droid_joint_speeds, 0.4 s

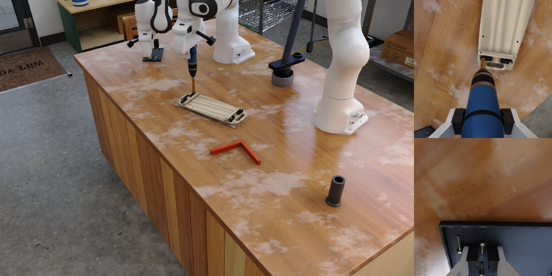R joints -35 21 1 153 -2 7 -180, 389 -584 16, -2 1 -100, -54 -84 0, 10. L joints 38 17 16 115 -6 50 -2, 410 -120 212, -1 3 -100, 87 49 1, 37. Camera 1173 1180 917, -43 -67 -60, -84 55 -2

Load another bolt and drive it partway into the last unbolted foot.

[0.00, 0.00, 0.00, 0.00, 0.00, 0.00, 0.00, 0.87, 0.00, -0.01, 0.00, 0.00, 0.01, 0.02, 0.00, 1.00]
